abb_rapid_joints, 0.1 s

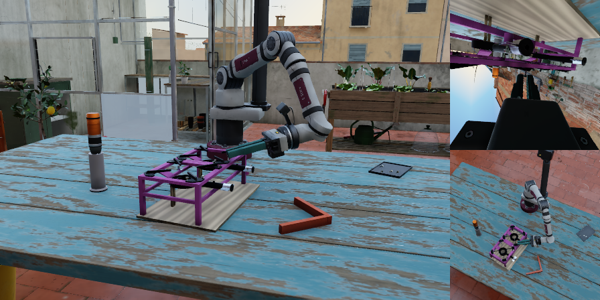R joints -46 63 85 -103 107 -68, 430 116 124, 46 -86 -22, 87 48 -5, 6. Camera 1343 339 364, -94 -25 -24, -26 97 1
MoveAbsJ [-45.6,63.0,85.1,-102.9,106.9,-67.5], vmax, fine, tool0;
g_MoveTo 5.9;

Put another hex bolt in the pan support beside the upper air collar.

MoveAbsJ [-45.6,63.1,85.0,-102.8,106.8,-67.4], vmax, fine, tool0;
g_MoveTo 0.0;
